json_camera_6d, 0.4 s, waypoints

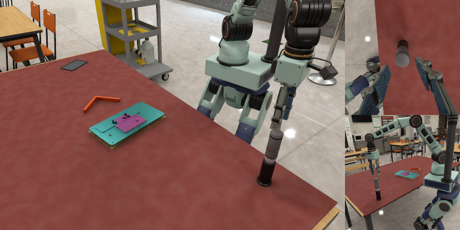R 300 7 726, 2 82 57, -62 45 -64, 53. Base. Camera 671, -1 -83 -56
{"arm": {"position": [0.300, 0.007, 0.726], "rotation": [0.787, 0.339, -0.516, -0.617, 0.454, -0.643], "gripper": 0.053}, "base": [0.000, 0.000, 0.000]}

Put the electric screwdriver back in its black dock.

{"done": true}
